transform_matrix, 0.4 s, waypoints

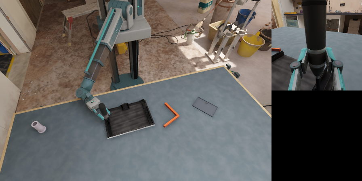R 722 -263 144, 86 51 2, 51 -86 0, 34. Base. Camera 1177 -179 909, -59 14 -79, 27 96 -3
matrix: -0.016 0.509 0.861 0.722 -0.006 -0.861 0.509 -0.263 1.000 0.003 0.017 0.144; gripper: 0.034
base: 0.000 0.000 0.000

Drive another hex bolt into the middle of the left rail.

matrix: -0.020 0.509 0.861 0.723 -0.006 -0.861 0.509 -0.263 1.000 0.005 0.020 0.138; gripper: 0.000
